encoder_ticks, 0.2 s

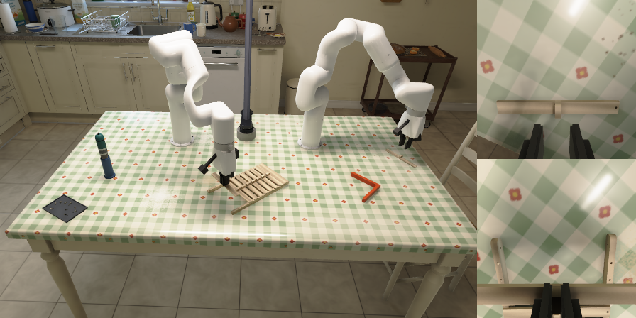R joints 13 18 17 116 -7 47 87, 508 -75 111, 1 0 -100, -79 -62 0, 7. L joints -44 6 -30 135 5 40 -136, 176 746 95, 0 0 -100, -85 -53 0, 23. Camera 1507 13 891, -82 -3 -57, -4 100 1
2199,2248,2246,3366,1963,2587,3035,7,1543,2117,1707,3582,2103,2505,499,23

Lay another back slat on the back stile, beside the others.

2192,2256,2290,3383,1940,2569,3064,0,1533,2142,1708,3589,2124,2472,469,23
